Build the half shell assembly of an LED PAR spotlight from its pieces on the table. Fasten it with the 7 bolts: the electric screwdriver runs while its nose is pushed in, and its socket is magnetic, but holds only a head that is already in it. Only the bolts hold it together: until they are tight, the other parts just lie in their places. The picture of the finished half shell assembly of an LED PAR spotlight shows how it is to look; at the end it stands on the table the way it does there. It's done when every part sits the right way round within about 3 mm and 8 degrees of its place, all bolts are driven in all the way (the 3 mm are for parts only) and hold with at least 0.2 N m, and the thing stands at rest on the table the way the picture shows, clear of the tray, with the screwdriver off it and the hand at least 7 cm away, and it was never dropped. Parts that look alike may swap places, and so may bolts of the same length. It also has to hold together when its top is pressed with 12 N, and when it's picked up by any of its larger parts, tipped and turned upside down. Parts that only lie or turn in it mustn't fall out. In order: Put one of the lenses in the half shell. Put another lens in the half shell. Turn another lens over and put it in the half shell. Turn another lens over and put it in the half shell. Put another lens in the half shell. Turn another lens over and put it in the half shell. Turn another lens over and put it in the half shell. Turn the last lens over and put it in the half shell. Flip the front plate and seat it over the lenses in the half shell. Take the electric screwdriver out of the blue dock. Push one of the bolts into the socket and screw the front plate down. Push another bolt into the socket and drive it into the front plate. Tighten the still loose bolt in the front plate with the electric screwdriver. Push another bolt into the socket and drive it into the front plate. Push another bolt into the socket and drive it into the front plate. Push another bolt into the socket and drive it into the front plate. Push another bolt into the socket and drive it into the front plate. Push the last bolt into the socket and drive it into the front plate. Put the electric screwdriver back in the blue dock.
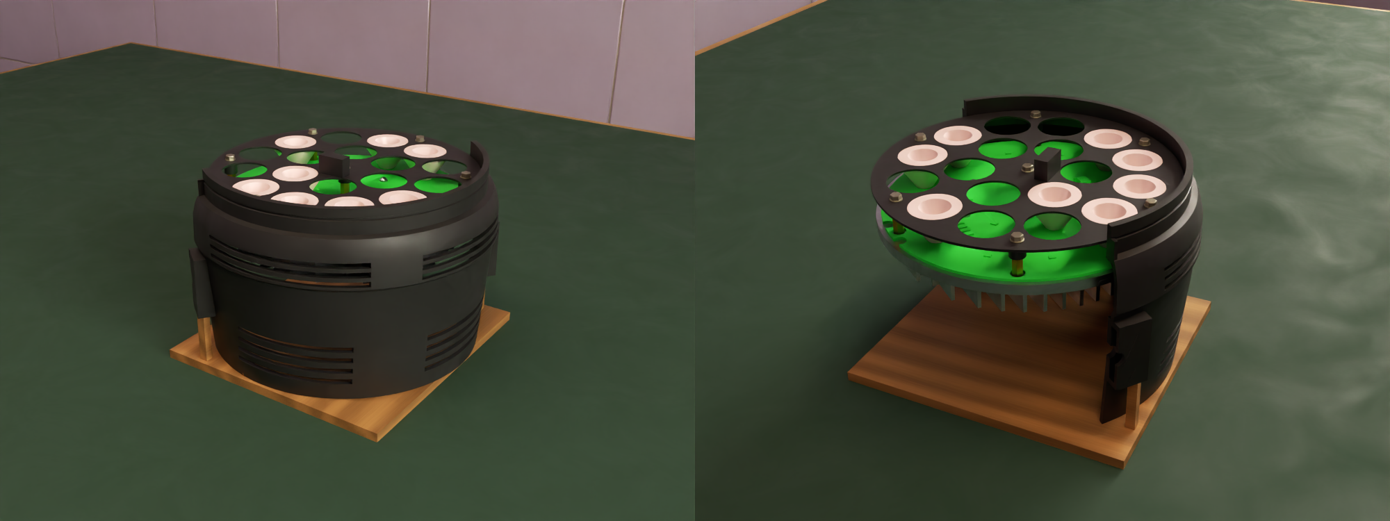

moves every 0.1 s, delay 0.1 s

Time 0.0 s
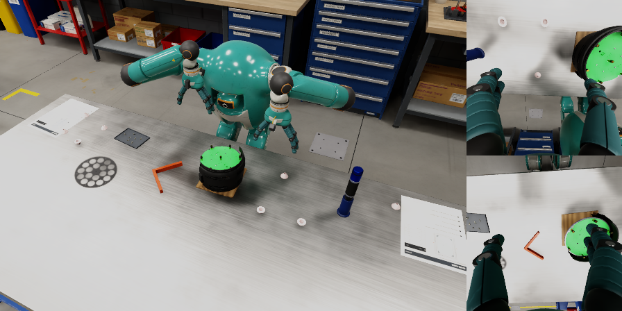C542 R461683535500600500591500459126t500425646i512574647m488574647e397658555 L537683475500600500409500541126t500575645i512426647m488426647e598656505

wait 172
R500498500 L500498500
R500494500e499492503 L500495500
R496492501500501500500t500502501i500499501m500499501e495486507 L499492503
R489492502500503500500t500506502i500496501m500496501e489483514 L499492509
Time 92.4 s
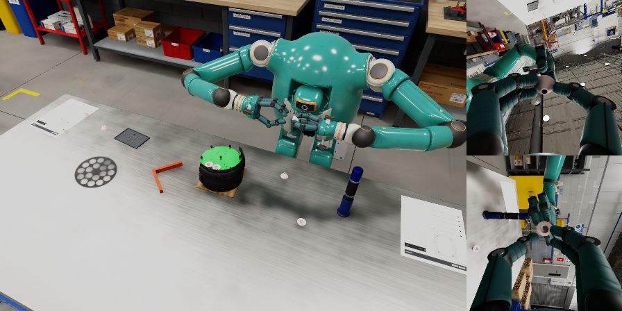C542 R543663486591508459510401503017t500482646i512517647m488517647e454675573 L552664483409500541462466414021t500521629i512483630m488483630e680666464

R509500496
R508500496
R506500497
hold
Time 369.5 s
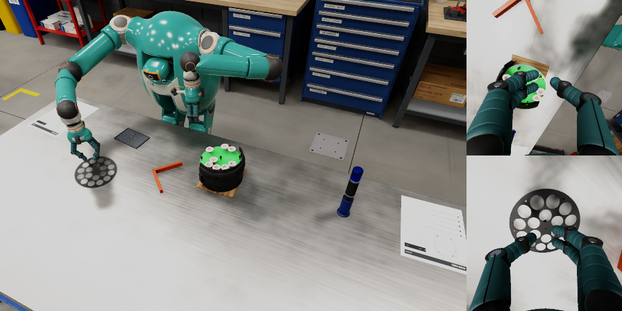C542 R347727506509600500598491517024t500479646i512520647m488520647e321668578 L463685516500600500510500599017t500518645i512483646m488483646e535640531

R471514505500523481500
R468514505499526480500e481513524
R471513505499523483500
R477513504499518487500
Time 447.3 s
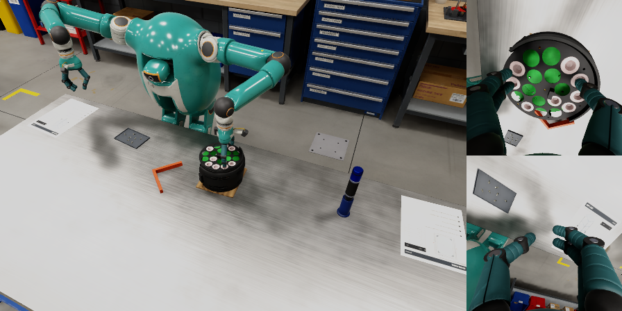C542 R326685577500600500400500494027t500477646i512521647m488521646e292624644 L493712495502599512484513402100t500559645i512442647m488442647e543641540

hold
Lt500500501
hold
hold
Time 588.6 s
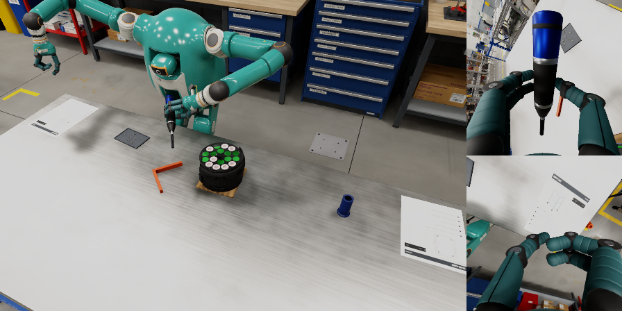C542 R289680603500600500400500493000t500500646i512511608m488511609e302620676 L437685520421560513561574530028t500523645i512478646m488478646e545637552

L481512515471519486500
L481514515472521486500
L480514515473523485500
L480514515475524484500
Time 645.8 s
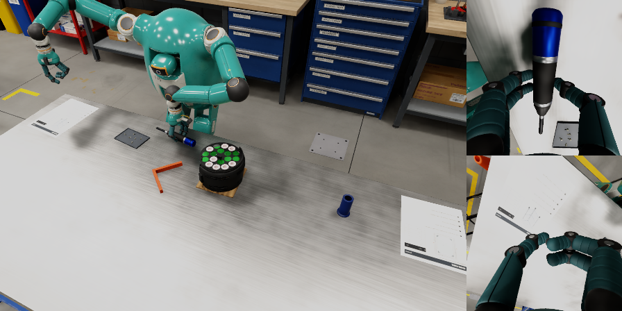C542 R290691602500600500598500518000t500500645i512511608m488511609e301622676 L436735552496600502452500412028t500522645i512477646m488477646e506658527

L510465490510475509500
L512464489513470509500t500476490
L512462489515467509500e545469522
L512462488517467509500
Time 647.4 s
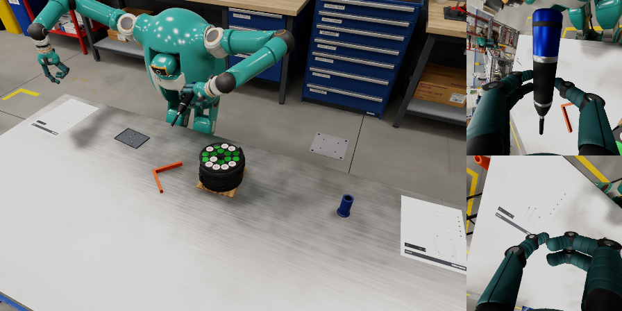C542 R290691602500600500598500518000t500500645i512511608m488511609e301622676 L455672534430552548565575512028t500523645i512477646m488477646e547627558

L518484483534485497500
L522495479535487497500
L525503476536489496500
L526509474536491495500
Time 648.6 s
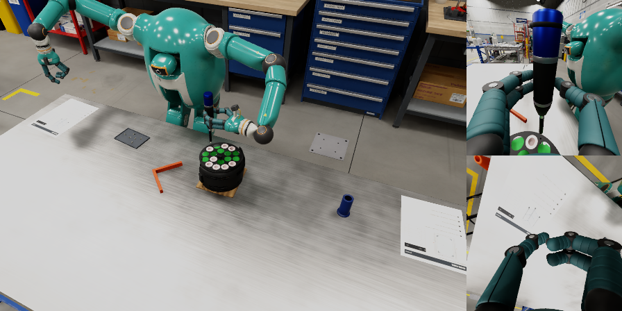C542 R290691602500600500598500518000t500500645i512511608m488511609e301622676 L478677512417500556556500583028t500522645i512477646m488477646e539645545

hold
hold
hold
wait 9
Lt500477491
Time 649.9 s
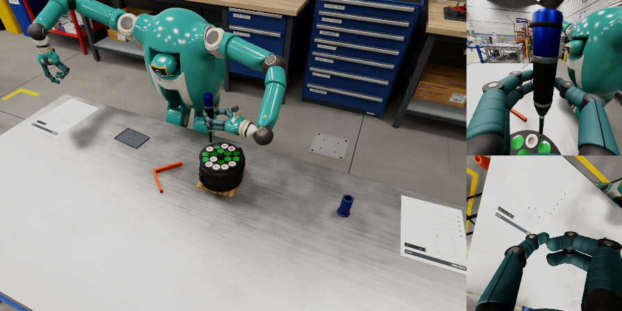C542 R290691602500600500598500518000t500500645i512511608m488511609e301622676 L478678512417500556556500583028t500522645i512477646m488477646e539646545

L500502500
L501506500
L501506500
hold
Lt500476490i500519493
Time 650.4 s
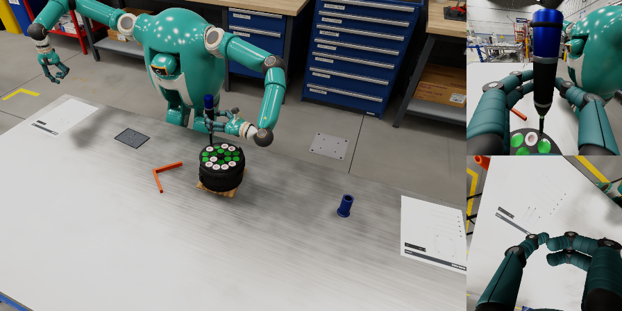C542 R290691602500600500598500518000t500500645i512511608m488511609e301622676 L478680511417500556556500583028t500523645i512478646m488477646e539647545

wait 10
L500500500
hold
L500501500
L500501500
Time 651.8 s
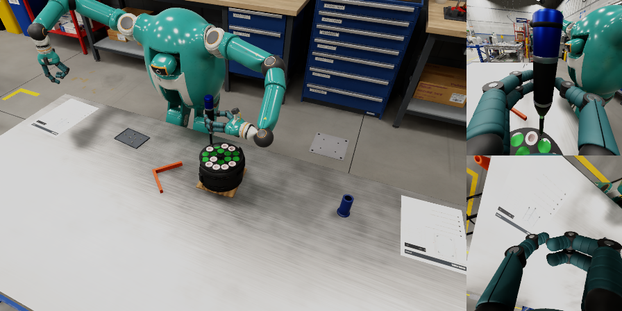C542 R290691602500600500598500518000t500500645i512511608m488511609e301622676 L478680511417500556556500583028t500523645i512477646m488477646e539647545

L500501500
L500499500
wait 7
L500500500
L500501500t500476491
L500502500
L500503500
L500504500
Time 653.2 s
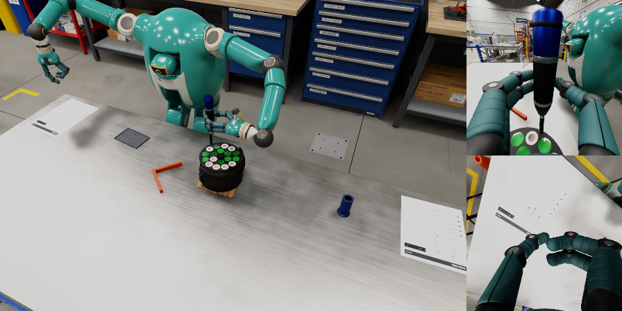C542 R290691602500600500598500518000t500500645i512511608m488511609e301622676 L478680511417500556556501583028t500523645i512478646m488477646e539647544

L500504500t500476490
L500504500
L500505500
hold
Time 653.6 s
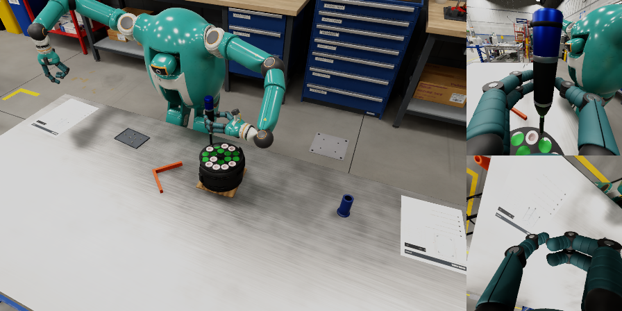C542 R290691603500600500598500518000t500500645i512511608m488511609e301622676 L478681511417500556556501583028t500523645i512478646m488477646e538648544

hold
hold
L500502500
hold
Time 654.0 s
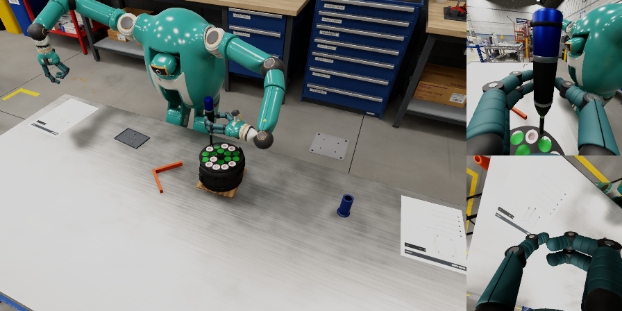C542 R290691602500600500598500518000t500500645i512511608m488511609e301622675 L478682511417500556556500583028t500523645i512477646m488477646e538648544

hold
hold
hold
hold
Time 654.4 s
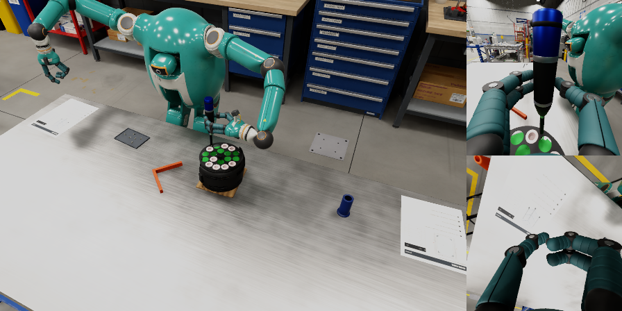C542 R290691602500600500598500518000t500500645i512511608m488511609e301622676 L478682511417500556556501583028t500523645i512477646m488478646e538648544

hold
hold
hold
hold
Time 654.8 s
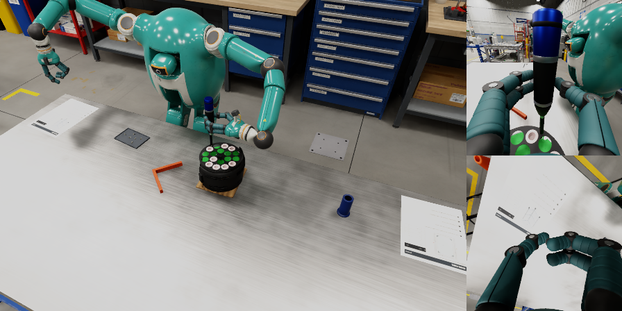C542 R290691602500600500598500518000t500500645i512511608m488511609e301622676 L478682511417500556556500583028t500523645i512477646m488478646e538648544

hold
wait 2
L501503500
L501504500
L500504501
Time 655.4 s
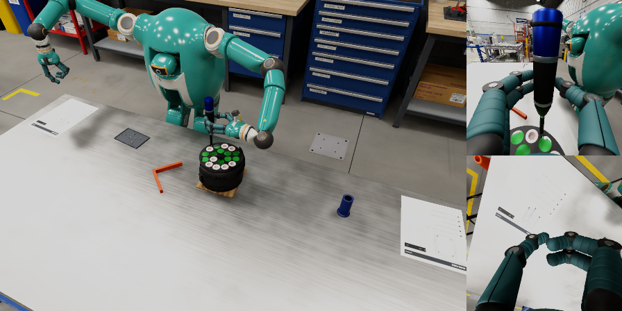C542 R290691603500600500598500518000t500500645i512511608m488511609e301622676 L478682511417500556556501583028t500523645i512478646m488477646e538648544

hold
hold
hold
hold
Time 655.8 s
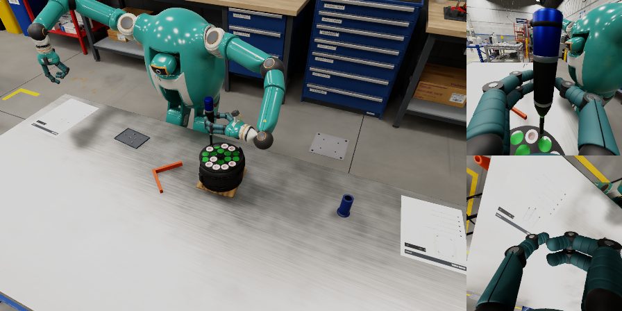C542 R290691603500600500598500518000t500500645i512511608m488511609e301622676 L478682511417500556556501583028t500523645i512478646m488477646e538648544

hold
hold
hold
hold
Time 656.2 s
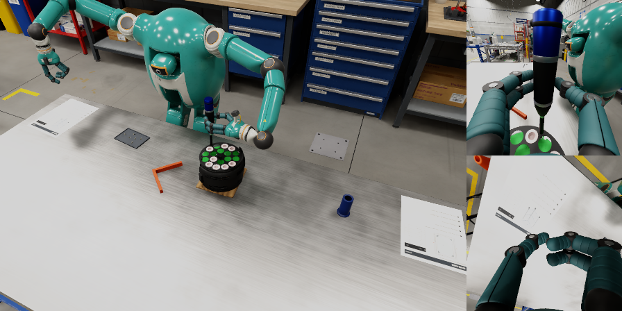C542 R290691603500600500598500518000t500500645i512511608m488511609e301622676 L478682511417500556556501583028t500523645i512478646m488477646e538648544

hold
hold
hold
hold
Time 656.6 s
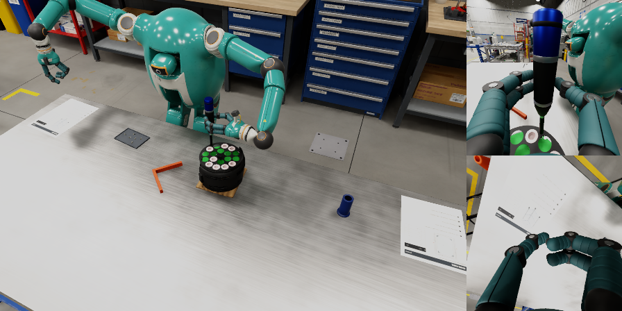C542 R290691602500600500598500518000t500500645i512511608m488511609e301622676 L478682511417500556556501583028t500523645i512478646m488477646e538648544

hold
hold
hold
hold
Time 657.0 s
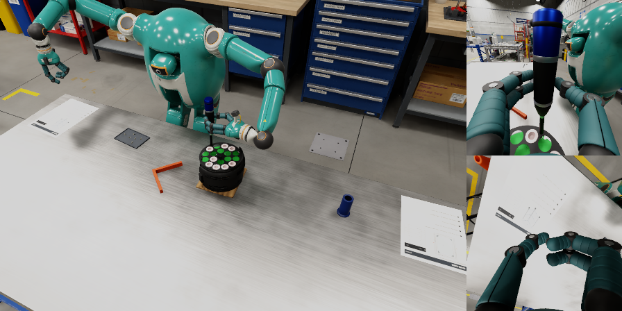C542 R290691602500600500598500518000t500500645i512511608m488511609e301622676 L478682511417500556556501583028t500523645i512478646m488477646e538648544

hold
hold
hold
hold
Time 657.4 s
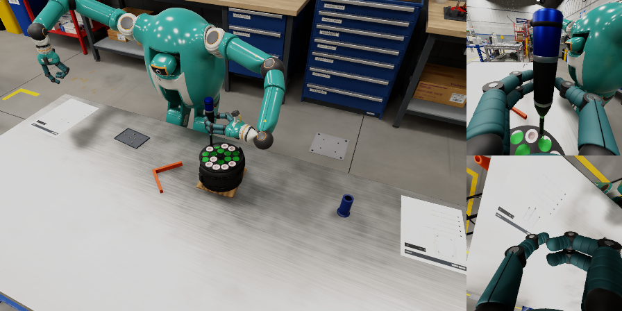C542 R290691602500600500598500518000t500500645i512511608m488511609e301622676 L478683511417500556556501583028t500523645i512478646m488477646e538648544

hold
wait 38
R502503499500502500500 L500500500
R505509497501505500500 L500496500
R511518493503511501500 L500490500
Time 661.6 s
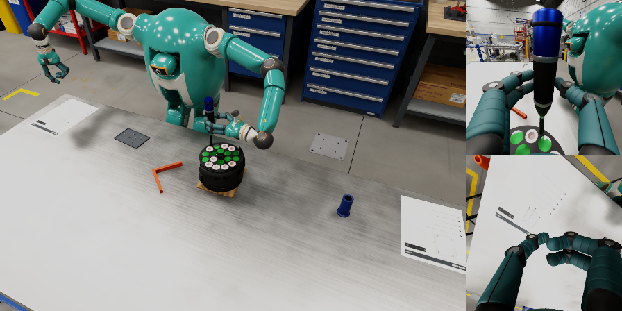C542 R290692602500600500599500516000t500500645i512511608m488511609e301623675 L478682511417500556556500583028t500523645i512478646m488477646e538648544

R518528489504517502500 L499482500498500501500
R525537486504522503500 L496478500494500502500
R530542483504526504500 L491483501487499503500
R535542481503528505500 L485492501479498505500
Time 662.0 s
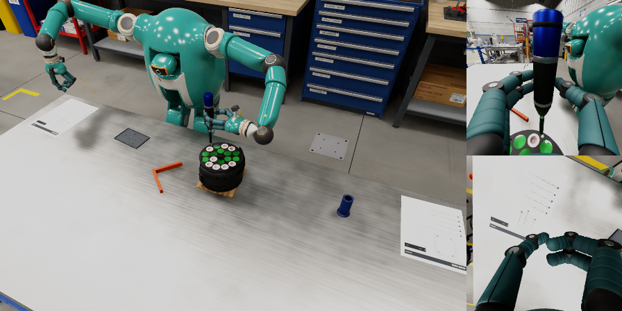C542 R299705597498600506599503489000t500500645i512511608m488511609e296634665 L477676511417503556556507583028t500523645i512478646m488477646e540643546

R538539480501528507500 L481501501471498507500
R541536479499528507500 L477508502465499509500
R543532479496527507500 L475511502463500509500
R546529479494527506500 L474512502462502507500
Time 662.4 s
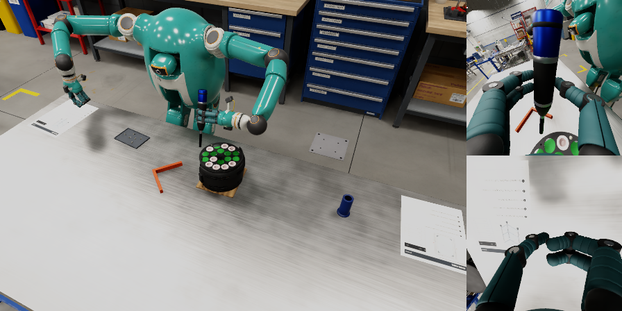C542 R315721589492599509586512450000t500500645i512511608m488511609e294651650 L468677512415517549551548571028t500523645i512478646m488478646e542640549

R548525480492526505500 L475512503462503506500
R550521482491526504500e510533466 L475512503462505506500
R552518484489526503500 L475512503462507505500
R553514484487525501500 L474511502463508504500
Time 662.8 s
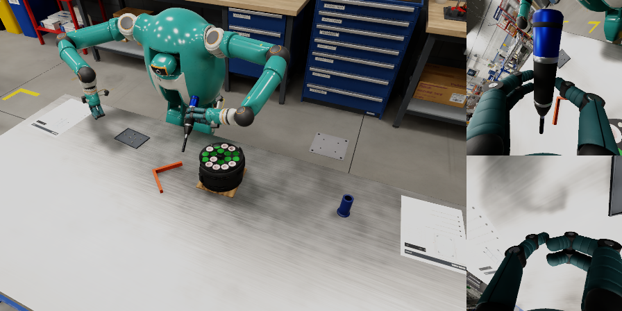C542 R336731580486599502560510421000t500500645i512511608m488511609e298666635 L457683513415535540548582530028t500523645i512478646m488478646e543638550

R554511485486524499500 L474511502463509503500
R556508487486524496500 L474511503463511502500
R557504489486524494500 L475511503463513500500
R556501491486524492500 L475511503464514499500
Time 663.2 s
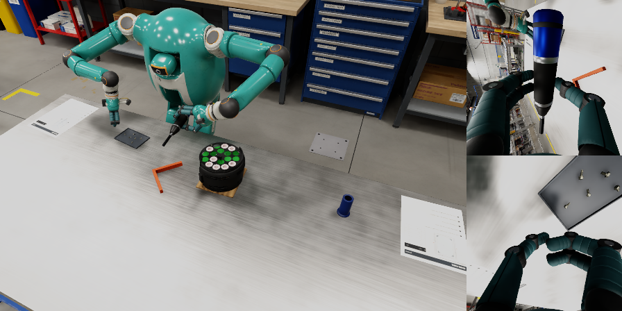C542 R360736574487598487528491404000t500500645i512511608m488511609e308682624 L445689513419552528546585474028t500523645i512478646m488478646e542638549

R555500492486523490500 L474511503465515498500e491499491
R549501494488519490500 L474511503466516497500
R538504497491515492500 L474511503466518496500
R525505499493510494500 L474511502467519495500
